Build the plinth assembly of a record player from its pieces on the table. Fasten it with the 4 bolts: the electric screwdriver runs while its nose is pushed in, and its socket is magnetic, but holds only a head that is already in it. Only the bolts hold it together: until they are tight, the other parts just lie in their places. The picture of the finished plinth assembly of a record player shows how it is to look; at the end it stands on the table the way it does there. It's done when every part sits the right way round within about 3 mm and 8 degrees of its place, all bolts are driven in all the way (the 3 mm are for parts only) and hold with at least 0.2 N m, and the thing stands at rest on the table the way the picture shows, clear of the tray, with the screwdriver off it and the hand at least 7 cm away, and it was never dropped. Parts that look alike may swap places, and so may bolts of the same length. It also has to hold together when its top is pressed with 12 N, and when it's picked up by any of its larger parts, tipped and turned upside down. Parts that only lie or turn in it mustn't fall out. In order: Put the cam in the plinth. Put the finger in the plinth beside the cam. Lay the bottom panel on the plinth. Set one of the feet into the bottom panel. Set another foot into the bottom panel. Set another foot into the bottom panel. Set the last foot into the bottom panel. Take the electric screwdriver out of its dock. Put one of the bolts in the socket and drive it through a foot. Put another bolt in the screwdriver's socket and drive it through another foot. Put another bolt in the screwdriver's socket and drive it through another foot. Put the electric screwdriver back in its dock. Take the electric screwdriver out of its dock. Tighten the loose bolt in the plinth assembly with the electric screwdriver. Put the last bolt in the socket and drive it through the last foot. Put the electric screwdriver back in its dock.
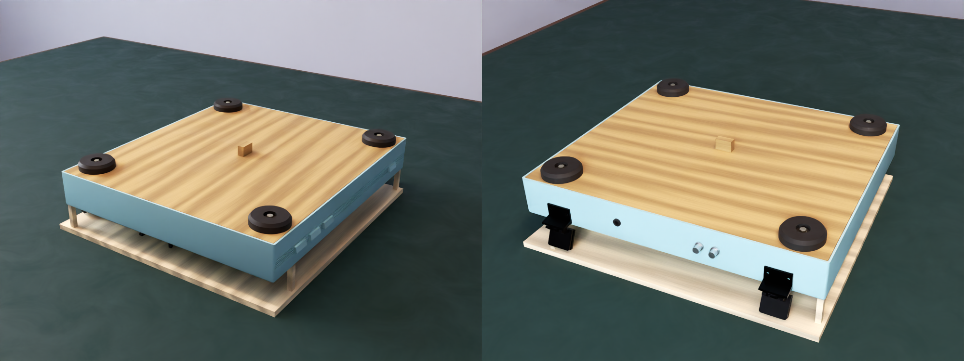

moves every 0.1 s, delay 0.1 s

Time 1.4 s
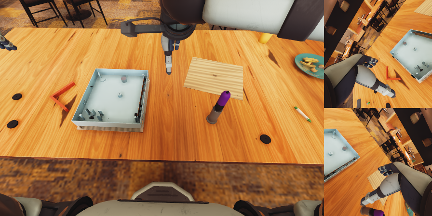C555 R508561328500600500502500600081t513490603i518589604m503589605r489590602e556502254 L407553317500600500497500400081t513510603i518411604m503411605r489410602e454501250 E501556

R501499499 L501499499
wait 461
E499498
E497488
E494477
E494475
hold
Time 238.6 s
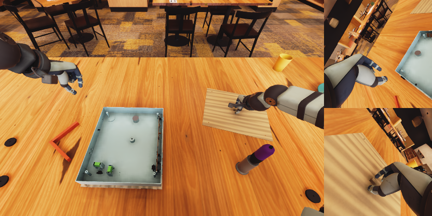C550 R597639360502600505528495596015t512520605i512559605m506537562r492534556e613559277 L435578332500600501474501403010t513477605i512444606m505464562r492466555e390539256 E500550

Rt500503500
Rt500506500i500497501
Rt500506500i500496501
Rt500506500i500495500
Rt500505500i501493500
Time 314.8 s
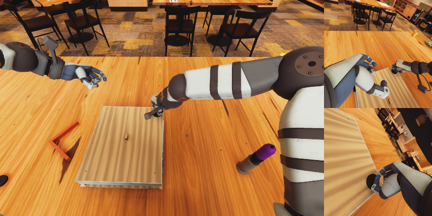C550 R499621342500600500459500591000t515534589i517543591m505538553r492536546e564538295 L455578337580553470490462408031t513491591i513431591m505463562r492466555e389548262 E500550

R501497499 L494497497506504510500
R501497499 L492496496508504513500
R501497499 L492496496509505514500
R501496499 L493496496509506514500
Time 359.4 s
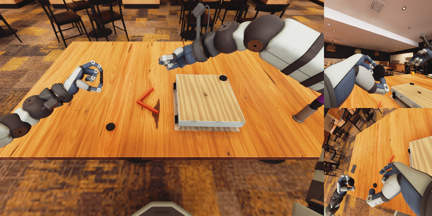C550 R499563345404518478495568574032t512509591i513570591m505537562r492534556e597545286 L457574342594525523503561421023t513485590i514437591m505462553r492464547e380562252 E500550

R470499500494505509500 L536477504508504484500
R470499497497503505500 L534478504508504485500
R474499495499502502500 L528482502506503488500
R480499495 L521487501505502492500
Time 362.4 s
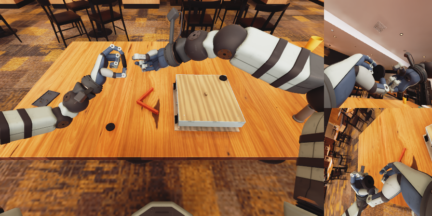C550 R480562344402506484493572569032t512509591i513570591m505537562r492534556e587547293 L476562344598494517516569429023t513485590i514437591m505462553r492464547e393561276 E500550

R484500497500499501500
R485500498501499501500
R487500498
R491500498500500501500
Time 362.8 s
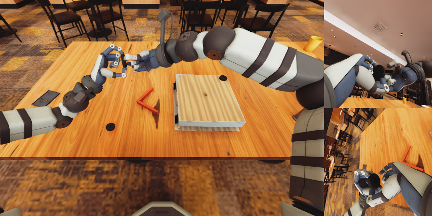C550 R474562344402504482490572569032t512509591i513570591m505537562r492534556e583547295 L476562344598494517516569429023t513485590i514437591m505462553r492464547e393561276 E500550

R496500498500500501500
hold
hold
Rt501503499i501496500
Rt501507499i501493500
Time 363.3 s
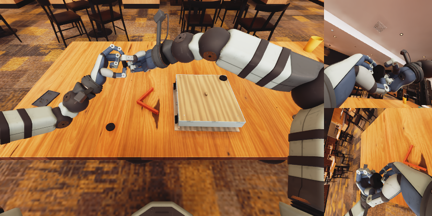C550 R472562344402504482490572569032t512509591i513570591m505537562r492534556e581547295 L476562344598494517516569429023t513485590i514437591m505462553r492464547e393561276 E500550

Rt501510499i501490500
Rt501506500i500499500
Rt500502500i500499499m500500499r500500499
Rt500503499i500497498m500500497r500500497 Li501505499
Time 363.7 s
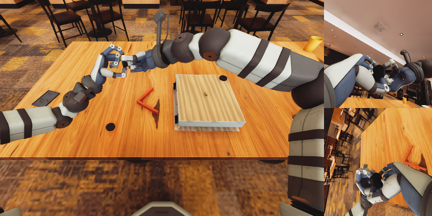C550 R472562344402504482490572569023t513515590i513564592m505537562r492534556e581547295 L476562344598494517516569429023t513485590i514437591m505462553r492464547e393561275 E500550

hold
Rt501504499i501495499m500500497
Rm500500497r500500498
Rr500500498
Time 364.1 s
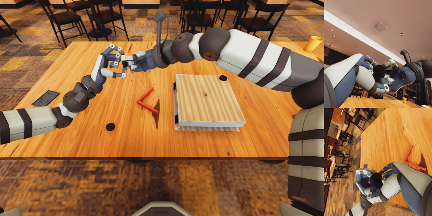C550 R472562344402504482490572569023t513515590i514564591m505537559r492534553e581547295 L476562344598494517516569429023t513485590i514437591m505462553r492464547e393561276 E500550

Rt500505500m500500497r500500498
Rt500505499r500500498
Rm500500498r500500498
Rm500500498r500500498
Rm500500498r500501498
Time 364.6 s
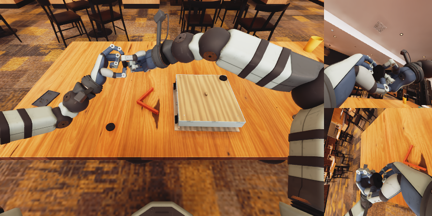C550 R472562344402504482490572569022t513515590i514563591m505537555r492534550e581547295 L476562344598494517516569429023t513485590i514437591m505462553r492464547e393561276 E500550

Rm500501498
hold
Rr499501499
hold
Lt501496499
Rr500501499
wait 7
Ri500496500
hold
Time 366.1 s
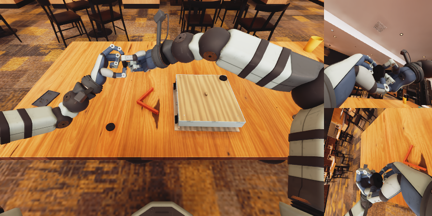C550 R472562344402504482490572569023t513515590i514564591m505538553r491537547e581547295 L476562344598494517516569429022t513485590i514437591m505462553r492464547e393561276 E500550

hold
hold
Ri501495499
hold
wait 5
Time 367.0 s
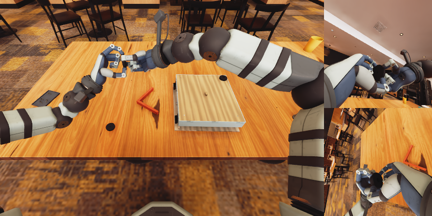C550 R472562344402504482490572569023t513515590i514563592m505538553r491537547e581547295 L476562344598494517516569429023t514485590i514437591m505462553r492464547e393561276 E500550

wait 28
Lt500498500i500503500
Lt500499500i500501500
Lt500501500i500499500
hold
Lt500502500i500499500
hold
Lt500504500i500496500
Lt499504500m500501504r500501503
Lm500502506r500501504
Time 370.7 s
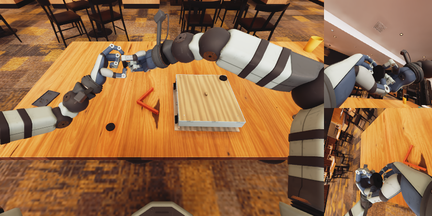C550 R472562344402504482490572569023t513515590i514564592m505538553r491537547e581547295 L476561344598494517516569429026t513487591i513434592m505462553r492464547e393561276 E500550

Li499498500m500502506r500501504
L498500499t500501500m500500505r500501505
L490500497m500499504r500501504
R504499499 L481501495500500501500r500501504
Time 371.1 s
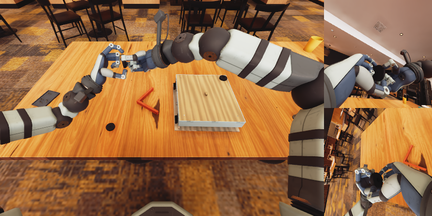C550 R472562344402504482490572569023t513515590i514564592m505538553r491537547e581547295 L476562344598494517516569429030t513490591i513431592m505464559r492465552e393561275 E500550

R510500500501499499500 L472501493499500504500
R519503500503498497500i500495498 L471502492497499508500m500500501r500500501
R528507499506495493500 L477502493496498513500
R536511498509493490500 L485502494494497517500
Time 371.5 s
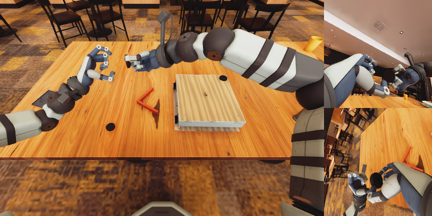C550 R476563344402506481490571570023t513515590i514564592m505538553r491537547e584547294 L465563342598500517513568428031t513490591i513430592m505463562r492466556e387561266 E500550

R540514498510492488500 L489501495494497518500
R540516496511492487500 L490502494494497518500
R539516496511491487500 L489502494494497519500
R538516497511491487500 L489502494493497519500
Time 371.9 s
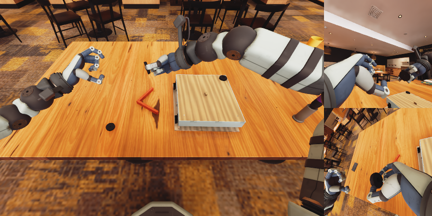C550 R492570343407525473493562579023t513515590i513563591m505538553r491537547e592545289 L459565341594526520499563423031t513491591i513430592m505463562r492466555e381558252 E500550

R539515496510491487500 L489502495493497519500e497498484
R539514496510492487500 L490502495494497519500e497501489
R539514496511492487500e513498488 L490502494494497518500e499500493
R538515496511491487500 L490503494494497518500e501495497
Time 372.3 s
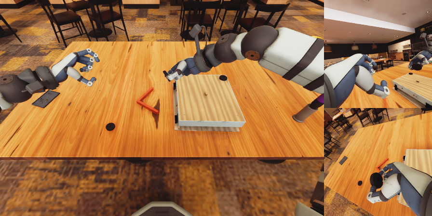C550 R508577342418546467493550586023t513515590i513563591m505538553r491537547e598542283 L454567339583552521487554417031t513491591i513430592m505463562r492466555e380558245 E500550

R538517495510491487500 L490503495493497519500e502492501
R538516496511491487500 L490502495493497519500
R539516496511491487500 L490503495494496519500e505485505
R538515495511491488500 L491502495494497519500e506485508
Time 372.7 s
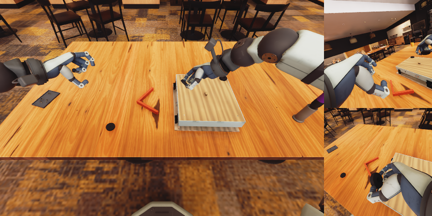C550 R525585341433566466490537592023t513515590i513563591m505538553r491537547e604541278 L449569337566573518478541411031t513491591i513430592m505463562r492466555e380556244 E500550

R538516496510492487500 L491503495493497519500
R538517496510492487500 L491503495493497518500e509482511
R538517496511492487500 L491502495494497518500
R538517496511491487500 L491503495494497518500e512480512
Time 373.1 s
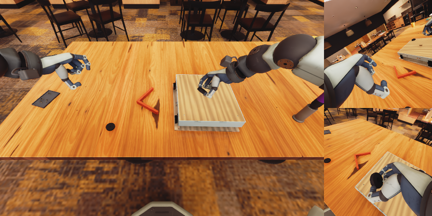C550 R541592339450582470484525596023t513515590i513563591m505538553r491537547e609541272 L444571335543589513473526407031t513491591i513430592m505463562r492466555e383549247 E500550

R537517495511491487500 L491502495494497519500
R537518495511491487500 L491505495494497518500
R538518496511492487500 L491504496494497517500
R538517495510492487500 L493503497495497515500
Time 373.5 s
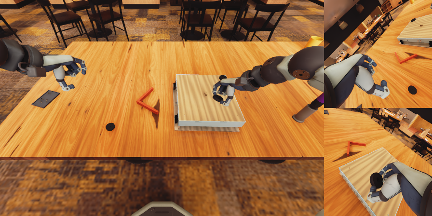C550 R558600338470593480475513596023t513515590i513563591m505538553r491537547e614543265 L439573333518598506473511404031t513491591i513430592m505463562r492466555e388540251 E500550

R538516494510491487500 L495502497496498511500
R536516494510491488500 L496501498498499507500
R532516494510493489500
R525516495508494490500 L499500499
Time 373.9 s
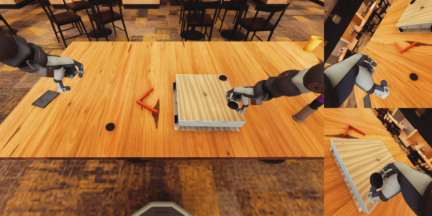C550 R574608337489599492465504594023t513515590i513563591m505538553r491537547e620548258 L436574332501600500474501403031t513491591i513430592m505463562r492466555e393533253 E500550

R517518497505496493500
R510518499503498497500
R504517499
R501513499
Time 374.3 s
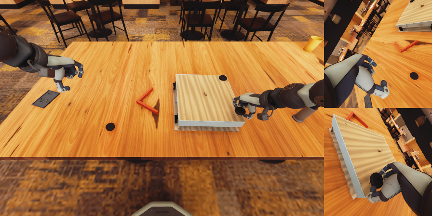C550 R583615336500600500459500591023t513515590i513563591m505538553r491537547e624554254 L436574332500600500475500403031t513491591i513430592m505463562r492466555e393533253 E500550

R500507499500500499500
R499501499
hold
hold
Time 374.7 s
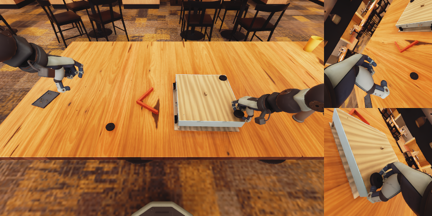C550 R583619336500600500459500591023t513515590i513563591m505538553r491537547e624555254 L436574332500600500474500403031t513491591i513430592m505463562r492466555e393533253 E500550

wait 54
R500500499
R501503500500500501500
R503505501500500502500
R503504500500500502500
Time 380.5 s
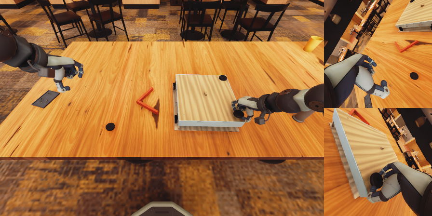C550 R583620336500600500459500591023t513515590i513563591m505538553r491537547e624555254 L436574332500600500474500403031t513491591i513430592m505463562r492466555e393533253 E500550

hold
R499499499
hold
hold
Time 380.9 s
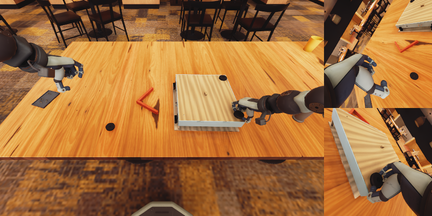C550 R584621337498600500459499591023t513515590i513563591m505538553r491537547e625556254 L436574332500600500474500403031t513491591i513430592m505463562r492466555e393533253 E500550

hold
hold
Rt500504499
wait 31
R500501499t499504499
R499504498
R499504498
R499502498500500499500i501495499
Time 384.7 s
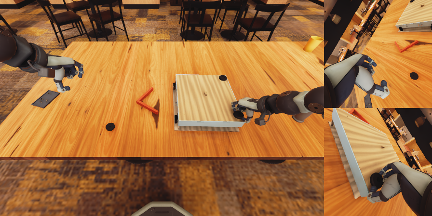C550 R583622337498600500459499591023t513515590i513563591m505538553r491537547e625556254 L436574332500600500474500403031t513491591i513430592m505463562r492466555e393533253 E500550

hold
hold
Rt501504499
Rt500503500i500496500
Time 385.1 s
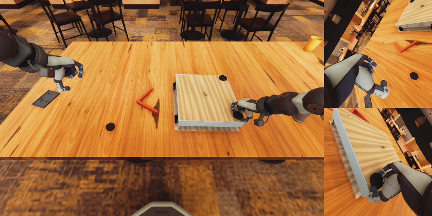C550 R583622336499600500459499591023t512515590i514563591m505538553r491537547e625556254 L436574332500600500474500403031t513491591i513430592m505463562r492466555e393533253 E500550

Rt500501500i500499500
R500501499t499500500i500501500
Rt500499500
Ri500501500
Rt499498500i500501500
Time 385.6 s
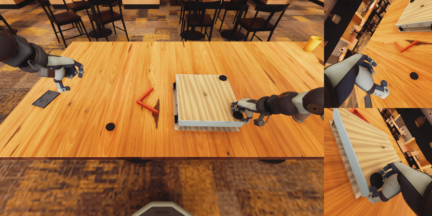C550 R583622337499600500459499591024t512515590i514565591m505538553r491537547e625556254 L436574332500600500474500403031t513491591i513430592m505463562r492466555e393533253 E500550

Rt499497500i500503500
Rt498495500i499505500
Rt498494500
Rt499494500
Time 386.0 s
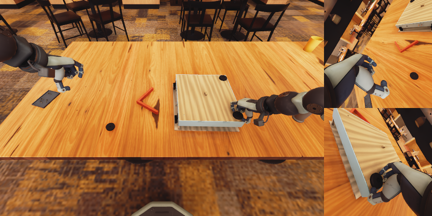C550 R583622337499600500459499591028t511512590i513568591m505538553r491537547e625556255 L436574332500600500475500403031t513491591i513430592m505463562r492466555e393533253 E500550

R501500498t500495500i500500501
R501495499i500499500
R500488499t501498500e500500499
R498479499t501500500m500499502r500499502
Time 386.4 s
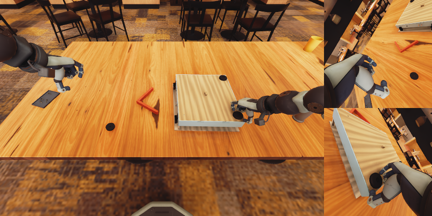C550 R583621336499600500459500591033t510508591i513569591m505538553r491537547e624556254 L436574332500600500474500403031t513491591i513430592m505463562r492466555e393533253 E500550

R495473498500501500500t502502500m500500505r500499504
R491465497500503500500i500501501m500500505r500499504
R489459496500504500500m500500505r500499505
R487455495500505500500m500500504r500499504
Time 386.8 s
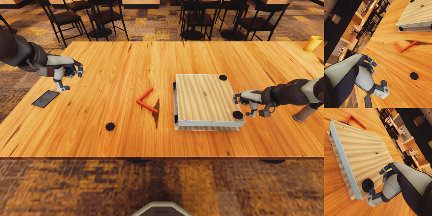C550 R581608336499600500462499592031t512509591i513569591m505537557r491535550e624552253 L436574332500600500475500403031t513491591i513430592m505463562r492466555e393533253 E500550

R487454494500505499500m500499504r500499504
R487454494500505499500
R487455494500505499500
R487459494500504500500r500500501e488477502
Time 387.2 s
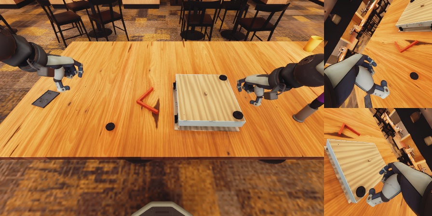C550 R576589334500600500469499595031t513510591i513570592m505536562r491534555e620542253 L436574332500600500475500403031t513491591i513430592m505463562r492466555e393533253 E500550

R488463495500504500500
R491472496
R493481497500502500500
R496490498
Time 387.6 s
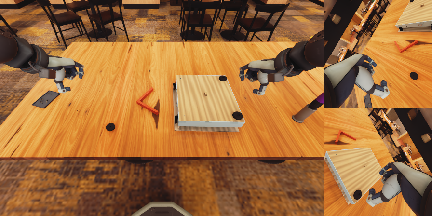C550 R571576332500600500473500596031t513510591i513570592m505536562r491534555e615534253 L436575332500600500474500403031t513491591i513430592m505463562r492466555e393533253 E500550

hold
hold
hold
hold
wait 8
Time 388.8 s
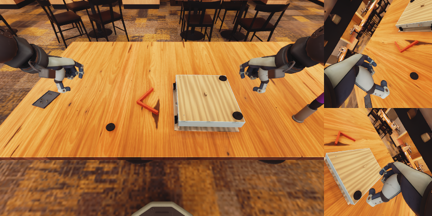C550 R571575332500600500474500597031t513510591i513570592m505536562r491534555e614533253 L436575332500600500474500403031t513491591i513430592m505463562r492466555e393533253 E500550

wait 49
L501502499500501500500
L502508499500503500500
L503516500500505500500
L504526500500509500500
L506535499500512500500
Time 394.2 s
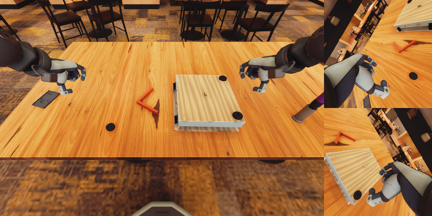C550 R571575332500600500474500597031t513510591i513570592m505536562r491534555e614533253 L436578333500600500471500404031t513491591i513430592m505463562r492466555e392535254 E500550

L507541499500514500500
L507543499500514500500
L508545500500515500500e493523509
L508545500500515499500
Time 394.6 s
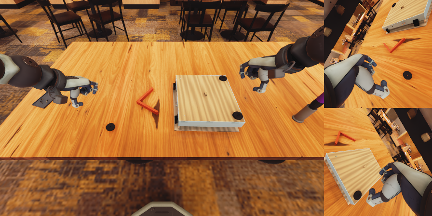C550 R571575332500600500474500597031t513510591i513570592m505536562r491534555e614533253 L439595333500600500453500412031t513491591i513430592m505463562r492466555e389542256 E500550

L508543501501515499500
L507542501501515500500
L507542500500515500500
L507540501500514500500
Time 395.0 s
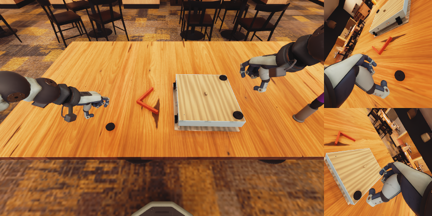C550 R571574332500600500474500597031t513510591i513570592m505536562r491534555e614532252 L443613333500600500435500424031t513491591i513430592m505463562r492466555e387550260 E500550

L505535500500510500500
L504529499500505500500
L502520498501502499500
L501513498
